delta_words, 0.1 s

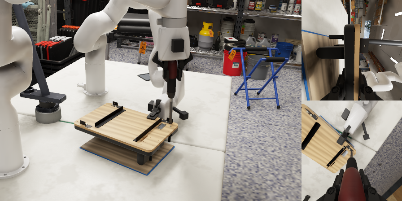R 88 326 963, 5 100 -2, 97 -5 23, 34. L 35 523 1012, -39 4 -92, -2 -100 -3, 23. Camera 610, 2 40 91, 100 -5 0

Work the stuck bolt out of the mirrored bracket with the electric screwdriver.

R left 1 down 3 near 3 tipaway 0 close 34 L down 1 tipaway 1 close 23
